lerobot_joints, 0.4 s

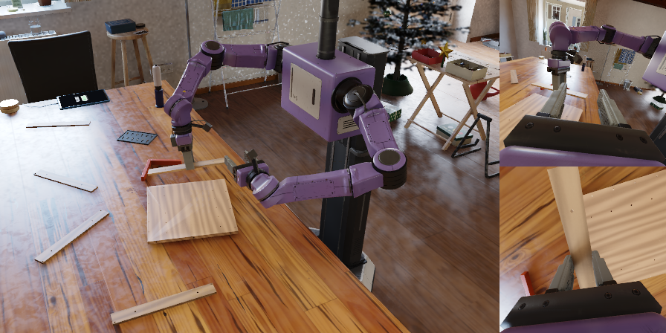R joints 99 20 70 75 86 88 -134, 555 -54 110, -9 12 -99, 37 93 8, 36. L joints 53 70 111 102 153 70 -123, 470 158 218, 0 -100 0, -100 0 0, 58. Torso joints 703. Base. Camera 1025 1353 987, -38 -76 -52, -89 45 0
{"right_j1.pos": 99.0, "right_j2.pos": 19.9, "right_j3.pos": 69.7, "right_j4.pos": 75.0, "right_j5.pos": 86.0, "right_j6.pos": 87.5, "right_j7.pos": -134.3, "right_grip.pos": 38, "left_j1.pos": 52.8, "left_j2.pos": 70.3, "left_j3.pos": 110.9, "left_j4.pos": 102.2, "left_j5.pos": 152.6, "left_j6.pos": 69.9, "left_j7.pos": -122.8, "left_grip.pos": 61, "t1.pos": 702.7, "forward.pos": 0.0, "left.pos": 0.0, "turn_left.pos": 0.0}

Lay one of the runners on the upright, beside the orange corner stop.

{"right_j1.pos": 96.5, "right_j2.pos": 15.6, "right_j3.pos": 64.9, "right_j4.pos": 73.6, "right_j5.pos": 79.8, "right_j6.pos": 82.9, "right_j7.pos": -133.1, "right_grip.pos": 27, "left_j1.pos": 52.9, "left_j2.pos": 70.4, "left_j3.pos": 110.8, "left_j4.pos": 102.2, "left_j5.pos": 152.6, "left_j6.pos": 69.9, "left_j7.pos": -122.7, "left_grip.pos": 61, "t1.pos": 702.7, "forward.pos": 0.0, "left.pos": 0.0, "turn_left.pos": 0.0}
